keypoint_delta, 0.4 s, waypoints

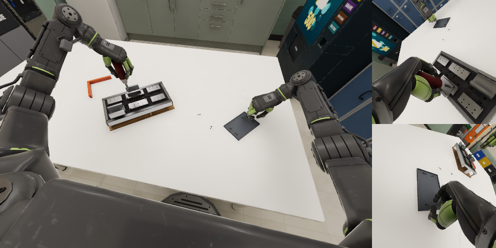R 323 535 399, -6 100 0, -99 -6 -12, 1, tips 18 35 106, 18 59 108, 6 44 74, -10 40 66, -21 39 60. L -267 377 507, -2 100 2, -100 -2 -5, 25, tips 15 -22 124, 24 -61 125, 6 -63 125, -10 -43 56, -22 -42 51. Base. Head 12 56. Camera 558, 0 83 56, 100 0 0

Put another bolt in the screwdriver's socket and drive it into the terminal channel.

R500500500504500501495500500t500501500i500500500m500500500r500500500l500500500 L500506500515500501485500499t502471492i497515494m499512495r500500500l500500500 B500500500
